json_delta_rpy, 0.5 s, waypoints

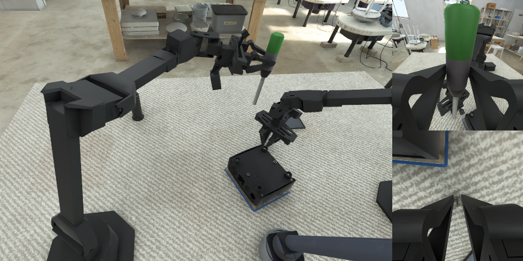R 350 -92 15, -3 6 -100, 89 46 0, 12. L 377 -15 339, -17 -97 -17, -99 17 3, 32. Camera -121 261 625, 67 -13 -73, -14 -99 5

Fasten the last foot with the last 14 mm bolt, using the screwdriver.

{"right": {"position": {"x": 1.0, "y": 0.3, "z": -2.3}, "rotation": {"roll": 0.3, "pitch": -0.3, "yaw": 0.2}, "grip": 0.22}, "left": {"position": {"x": 0.1, "y": -0.1, "z": -0.2}, "grip": 0.42}}
